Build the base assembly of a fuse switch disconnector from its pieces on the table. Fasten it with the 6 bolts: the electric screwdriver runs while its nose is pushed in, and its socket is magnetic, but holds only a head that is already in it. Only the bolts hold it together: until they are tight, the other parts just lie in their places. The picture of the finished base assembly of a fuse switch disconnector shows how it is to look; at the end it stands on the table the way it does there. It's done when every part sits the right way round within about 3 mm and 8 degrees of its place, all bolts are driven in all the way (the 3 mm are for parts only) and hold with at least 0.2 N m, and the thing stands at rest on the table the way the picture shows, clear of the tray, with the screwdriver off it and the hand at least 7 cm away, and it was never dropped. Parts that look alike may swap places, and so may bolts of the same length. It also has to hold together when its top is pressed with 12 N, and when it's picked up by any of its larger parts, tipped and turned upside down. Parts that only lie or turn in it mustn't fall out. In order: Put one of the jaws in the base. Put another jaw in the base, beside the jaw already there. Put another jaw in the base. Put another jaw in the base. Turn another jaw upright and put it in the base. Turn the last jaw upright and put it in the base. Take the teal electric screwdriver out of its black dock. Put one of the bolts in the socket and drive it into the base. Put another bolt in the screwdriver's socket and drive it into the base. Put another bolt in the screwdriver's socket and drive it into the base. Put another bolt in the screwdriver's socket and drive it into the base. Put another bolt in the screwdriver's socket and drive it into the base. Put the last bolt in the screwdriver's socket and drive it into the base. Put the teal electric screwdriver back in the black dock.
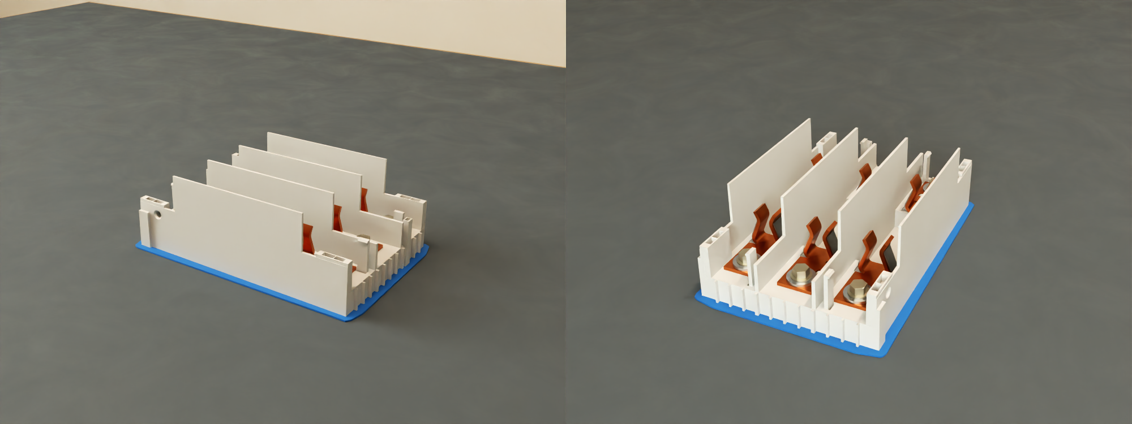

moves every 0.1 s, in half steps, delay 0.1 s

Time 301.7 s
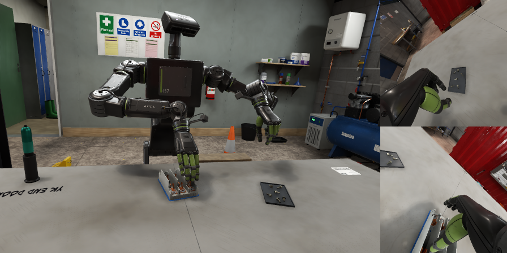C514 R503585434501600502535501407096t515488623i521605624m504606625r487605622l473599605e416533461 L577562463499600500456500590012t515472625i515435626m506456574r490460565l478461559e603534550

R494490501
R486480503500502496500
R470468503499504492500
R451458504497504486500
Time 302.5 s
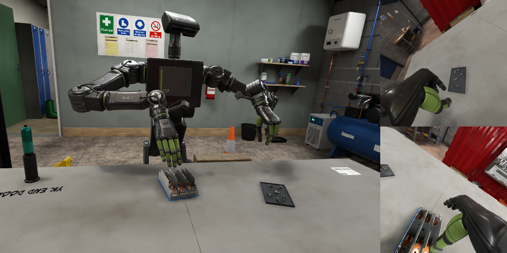C514 R486572435518598498529493405096t515488623i521605624m504607625r487607621l472604602e396531465 L577562463498600500456500590012t515472625i515435626m506456574r490460565l478461559e603534550

R405454505496508474500
R405456507496510474500
R405454511497510472500
R407454512497508472500
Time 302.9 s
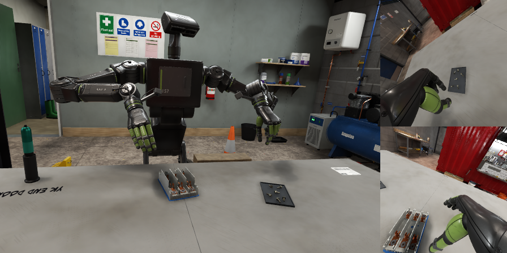C514 R466562436538592493520484403096t515488623i521605624m504607625r487607621l472604602e370526480 L577562463499600500455500590012t515472625i515435626m506456574r490460565l478461559e603535550

R407454510496508474500
R409452508496508474500
R409454508497508472500
R407456506497510472500
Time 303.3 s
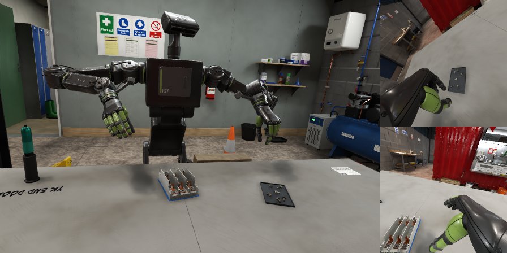C514 R447551438555582488510478403096t515488623i521605624m504607625r487607621l472604602e352514502 L577562463499600500456500590012t515472625i515435626m506456574r490460565l478461559e603535550

R409456508496510474500
R409454508496508474500
R407458508495508471500
R407464506495508471500
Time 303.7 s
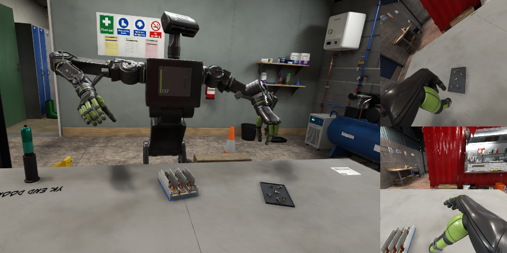C514 R427541439570569481499475403096t515488623i521605624m504607625r487607621l472604602e345499524 L576562463499600500456500590012t515472625i515435626m506456574r490460565l478461559e603535550

R405474505497508472500
R403484503497510470500
R402492499495510467500
R400498495495510467500
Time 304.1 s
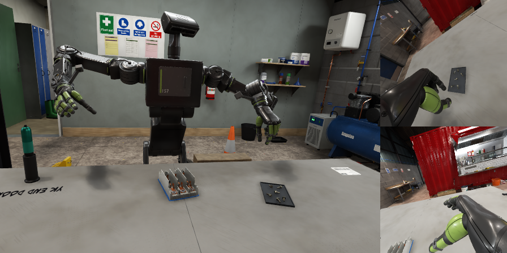C514 R404535439583549472484473405096t515488623i521605624m504607625r487607621l472604602e345491540 L576562464499600500456500590012t515472625i515435626m506456574r490460565l478461559e603535550

R398500493495510469500
R402502495495510469500
R402504495495510467500
R404504495495510467500
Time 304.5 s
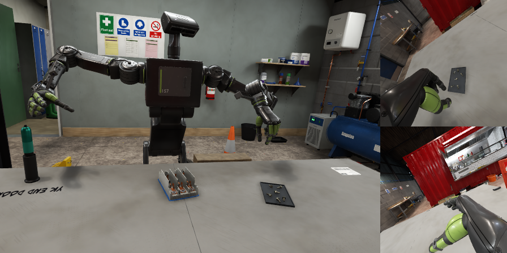C514 R384535437589530465472474407096t515488623i521605624m504607625r487607621l472604602e345491540 L576562463499600500456500590012t515472625i515435626m506456574r490460565l478461559e603535550

R406506497495510469500
R410514498495510471500
R419528503496508474500
R431544510496508478500
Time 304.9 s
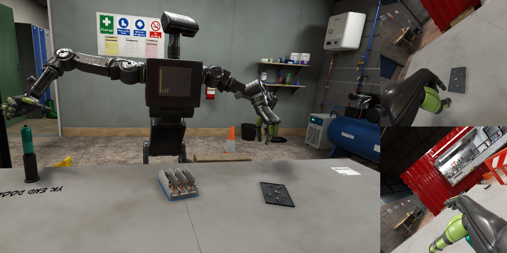C514 R363537436590508458460479411096t515488623i521605624m504607625r487607621l472604602e344495535 L576561464499600500456500590012t515472625i515435626m506456574r490460565l478461559e603535550

R444562517498506482500
R452578524497506484500
R458578524499504486500
R464572523499504490500
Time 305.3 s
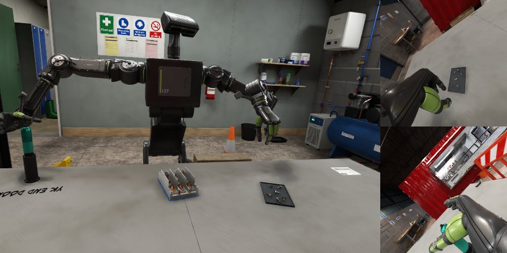C514 R349553441588494454453483413096t515488623i521605624m504607625r487607621l472604602e345506521 L576561463499600500456500590012t515472625i515435626m506456574r490460565l478461559e603535550

R474554518499502492500
R485534513
R495516508500502498500
hold
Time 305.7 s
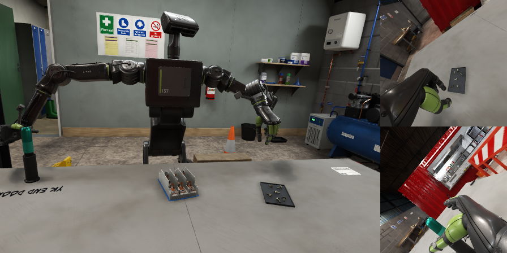C514 R344562443588490453452485414096t515488623i521605624m504607625r487607621l472604602e347513514 L576562463499600500456500590012t515472625i515435626m506456574r490460565l478461559e603535550

R502498502
hold
hold
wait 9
R506496499
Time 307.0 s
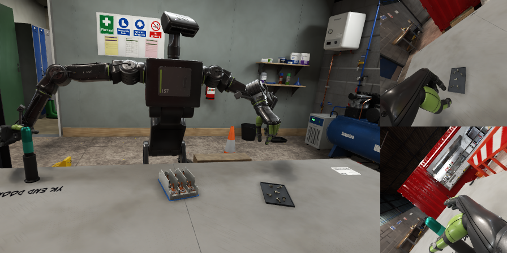C514 R344562443587490452451485414096t515488623i521605624m504607625r487607621l472604602e347513514 L576562463499600500456500590012t515472625i515435626m506456574r490460565l478461559e603535550

R517496493
R532496485
R546496476498500500500
R559496471
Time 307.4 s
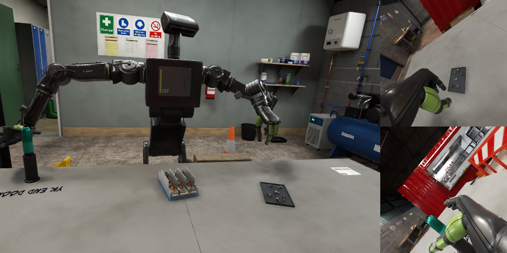C514 R349562441587490452451485414096t515488623i521605624m504607625r487607621l472604602e347512514 L576561463499600500456500590012t515472625i515435626m506456574r490460565l478461559e603535550

R567498468
R563498472
R557498475
R546496478
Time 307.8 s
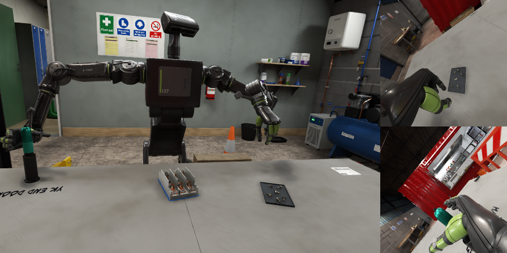C514 R364562434587489452451485414096t515488623i521605624m504607625r487607621l472604602e347511514 L576562463499600500455500590012t515472625i515435626m506456574r490460565l478461559e603535550

R534496483
R525498486
R521498490
R517498491
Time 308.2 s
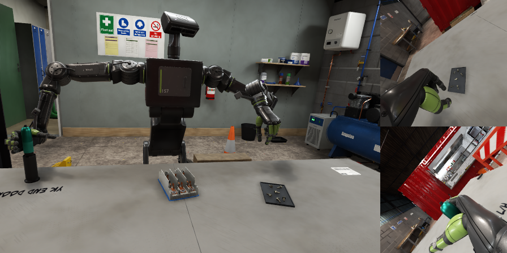C514 R370561430587489452451485414096t515488623i521605624m504607625r487607621l472604602e347512513 L576562463499600500456500590012t515472625i515435626m506456574r490460565l478461559e603535550

R512496495
hold
R504498500
hold
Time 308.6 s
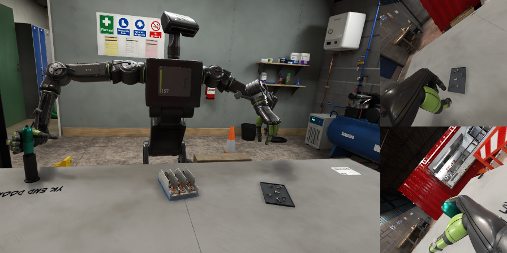C514 R371561429587489452451484414096t515488623i521605624m504607625r487607621l472604602e347512513 L576562463499600500456500590012t515472625i515435626m506456574r490460565l478461559e603535550

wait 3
Rt501503501i500491502m500498500
Rt508519504i500460499m500475498r500489502l500498501
Rt514549499i499437475m501443478r501452493l501477507
Rt514567484i499447445m501439450r502433465l505442495
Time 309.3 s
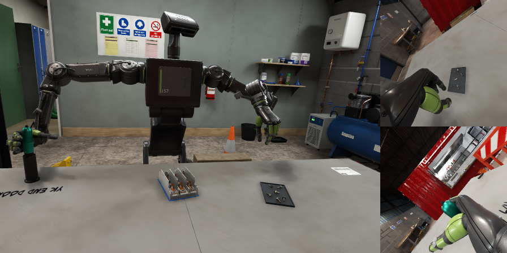C514 R371561429587490452451484414088t517493624i521591627m504600625r487605622l472603603e347512513 L576562463499600500456500590012t515472625i515435626m506456574r490460565l478461559e603535550

Rt510557476i499477443m500461448r503446441l507435464
Rt506527483i500501468m500489462r502479448l506461447
Rt503510491i501505489r501498471l501490458
Rt502506494i500503490m500501491
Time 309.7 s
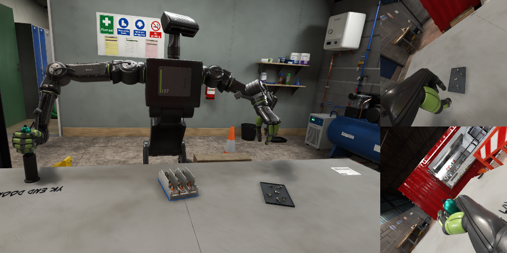C514 R371561429587490452451484414000t532558608i520539573m505539573r490536571l479534573e347512513 L576562463499600500455500590012t515472625i515435626m506456574r490460565l478461559e603535550

Ri500505491m500502491r500503489l499504487
Ri500505490m500502490r500504489l500505487
Rt500503498i501506490m501503490r499505489l500506486
Ri501506489m501504490r499506489l500507487
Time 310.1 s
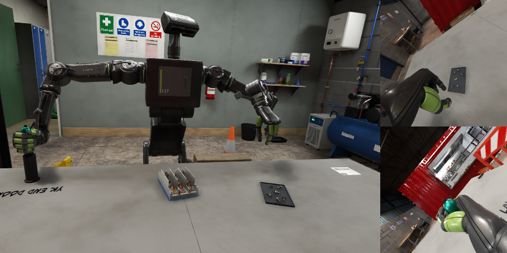C514 R372561429587489452451484414000t534563603i520538571m505538571r490534568l478533566e347512513 L576562463499600500455500590012t515472625i515435626m506456574r490460565l478461559e603535550

Ri501507489m500504490r499506488l500508484
Ri501507488m500505489r500507487l499509485
Ri501508488r500507486l499508483
R500498502i501509487m500506488r499508486l499509484
Ri501508487m500506488r499508485l499508483
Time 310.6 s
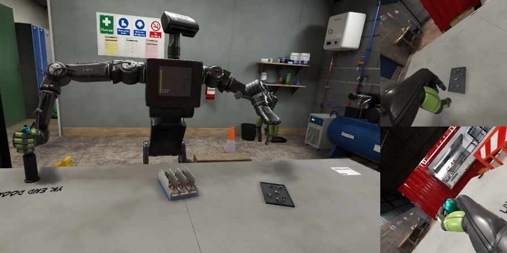C514 R372561429587489452451484414000t535563603i520538570m505538570r491534567l479533565e347512513 L576562463499600500455500590012t515472625i515435626m506456574r490460565l478461559e603535550

Rm500507487r499508484l499509484
Ri500508487l499509483
Rm500507487
Rm500508486l499509483
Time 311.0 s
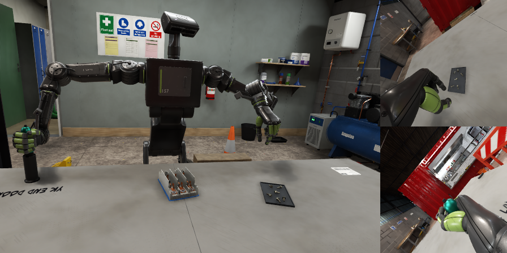C514 R372561429587489452451484414000t535563603i520538569m505537569r490534566l479533565e347512513 L576562463499600500455500590012t515472625i515435626m506456574r490460565l478461559e603535550

Rr499509484l499509482
hold
Rm501508486r500509484
Rr500509483l499509482
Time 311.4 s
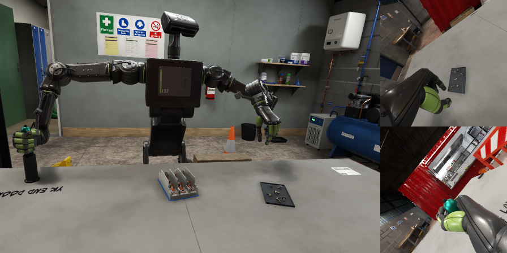C514 R372561429587489452451484414000t535563603i520537569m505537569r490533566l479532564e347512513 L576562463499600500455500590012t515472625i515435626m506456574r490460565l478461559e603535550

hold
Rr499509483l499509482
Rm500508487l499510482
hold
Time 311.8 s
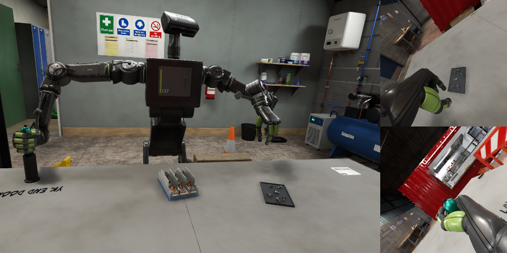C514 R372561429587489452451484414000t535563603i520537568m506537569r491533565l479531563e347512513 L576562463499600500455500590012t515472625i515435626m506456574r490460565l478461559e603535550

Rl499510481
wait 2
Rr499509483
Rm499508487
hold
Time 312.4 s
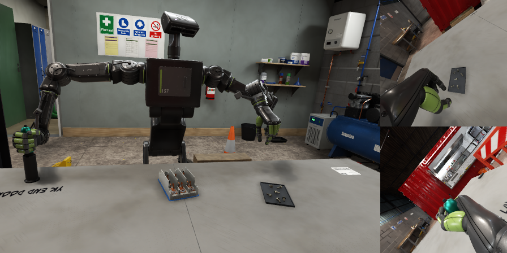C514 R372561429587489452451484414000t535563603i520537568m505536568r491532565l479531563e347512513 L576562463499600500456500590012t515472625i515435626m506456574r490460565l478461559e603535550

hold
hold
hold
hold
Rm500508487
hold
hold
Rl500510482
hold
Rr500509483
hold
hold
Rl499510481
hold
hold
hold
Rl498510482
hold
Rr499509483
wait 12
Rl499510482
hold
hold
hold
hold
Rm500509487
hold
hold
Rl498510482
hold
hold
Lt500501500i500498500
Lt499509502i499488502
Lt499523502i499474502
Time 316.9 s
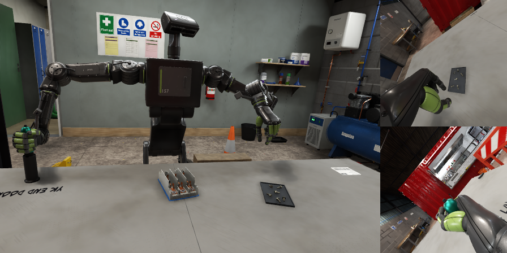C514 R372561429587489452451484414000t535563603i520537568m506536568r491532565l479530563e347512513 L576562463499600500455500590013t515472625i515434626m506456574r490460565l478461559e603535550

Rm500509488 Lt500534499i500468499
Lt501531497i501472496
Rr499510484l499510482
Lt500509498
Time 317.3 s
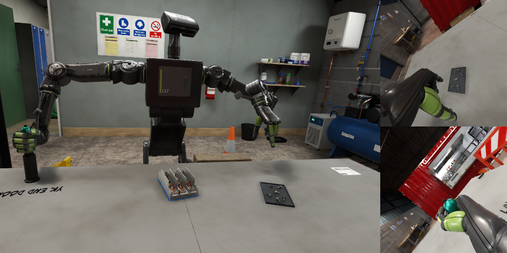C514 R372561429587489452451484414000t535563603i520537568m506536568r491532565l479530563e347512513 L576562463499600500455500590067t515509624i515398625m506456574r490460565l478461559e603535550

hold
hold
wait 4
Lt500489501i500506501
R500496502 L502504496t500483501i500512501
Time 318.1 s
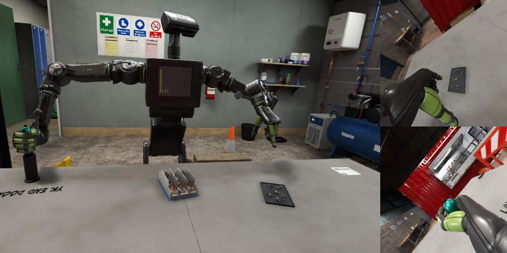C514 R372561429587489452451484414000t535563603i520537568m506536568r491532565l479530563e347512513 L576562463499600500455500590071t515512623i515396624m506456574r490460565l478461559e603535550

Ri500510489 L507510489500502500500t500485499i500512501
R500492504 L512516477500504500500t500489494i500507499
R500490504 L517520469500504500500t501488486i500508490
R500488504l498510483 L518526461500504500500t501490485i500510485
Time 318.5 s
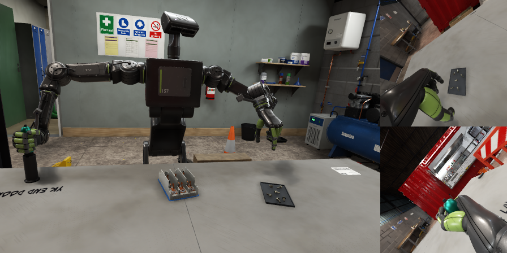C514 R371561429587489452451485414000t535563603i520537568m506536568r491532565l479530563e347512513 L579565458499600500457499591041t515490618i515412624m506456574r490460565l478461559e602537547

R500486502 L520532460t501490488i501510483
R502486502 L520542458498496500500t501490494i501509490
R502484502 L522552456498488500500i501510496
R502480502 L524564454498476500500t500492498i500505499m500500499
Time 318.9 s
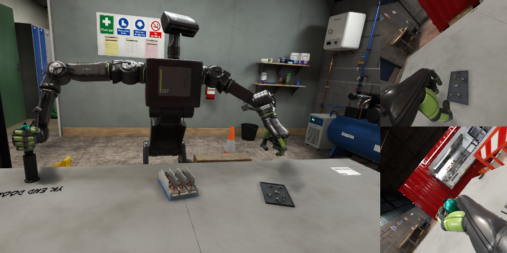C514 R371559429587489452451485414000t535563603i520537568m506536568r491532565l479530563e347511514 L582573450499600500456499590024t517479607i516424608m506456574r490460565l478461559e599540543

R502472502 L526572452498466500500t501485496i502510496m500500497r500500498l501500498
R502458502 L522574456498462500500t502478491i503517491r500500497
R500442500 L520566460498464498500t503479491i504518491m500500497l501499497
R500430502 L515548471500472498500t502490497i502510497m500500497r500500497
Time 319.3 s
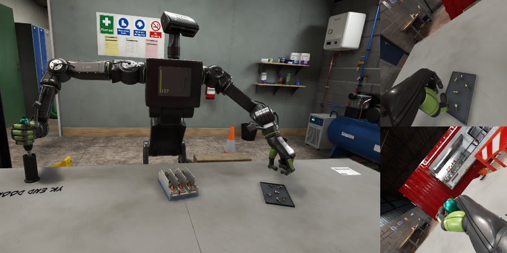C514 R371552429587489452451485414000t535563603i520537568m506536568r491532565l479530563e346508518 L587588440498600500436499577000t518460601i519440602m506456572r491460563l479461557e592549535

R502422502500498502500 L510530483498482500500t498519507i497488507m500500502r500500502l500500502
R506424505e495476550 L505514492498490500500i497488506m500500504l500501503
R510428505500498502500i501509489 Lt498517505i497489505m500500502r499499503e498498496
R525438508500494500500e499484536 Lm500500502r499500502
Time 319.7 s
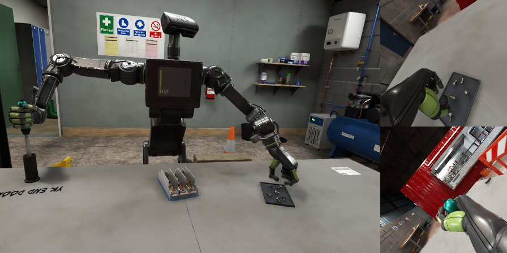C514 R372537429588489453452485414000t535563603i520537568m506536568r491532565l479530563e344501528 L589595436499600500427499569013t517472605i517433607m506456573r491460565l479461559e587553529

R543448512500488500500l499510483 Ll500500501
R565470518502480502500 Lr500500501
R578480521500476502500 L502498502
R591488520500474500500
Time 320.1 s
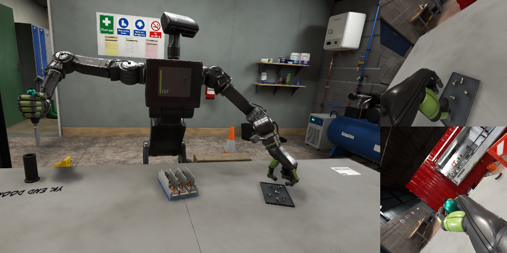C514 R383528432592490463461485409000t535563603i520537568m506536568r491532565l479530563e344498533 L589594436499600499427500569017t517476606i517431608m506457574r490460566l479461560e587552529

R595492521500474500500
R595492521500474502500
R595492521500472502500
R596490523500472502500
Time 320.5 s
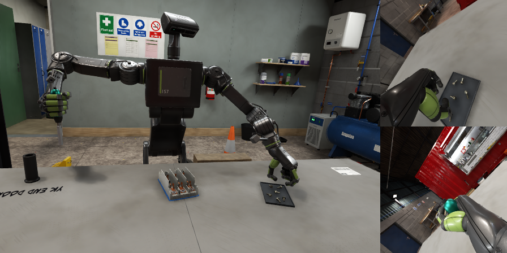C514 R406527438598489484483485403000t535563603i520537568m506536568r491532565l479530563e344500529 L589594436499600499427500569017t517476606i517431608m506457574r490460566l479461560e587552529

R598490523500474502500
R600490523500472502500
R597492521500472502500
R595492521500474502500
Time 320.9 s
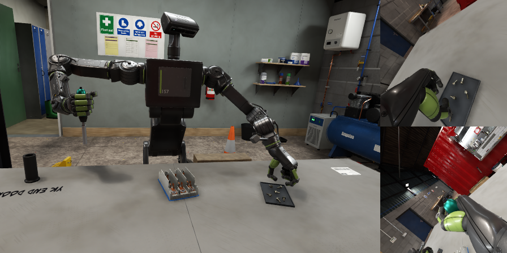C514 R427526443599489505503485401000t535563603i520537568m506536568r491532565l479530563e345504521 L589595436499600499427500569017t517476606i517431608m506457574r490460566l479461560e587552529

R594492523500474502500
R594492525500474502500
R596492527500472500500e520526440
R596492523500474500500m499509488
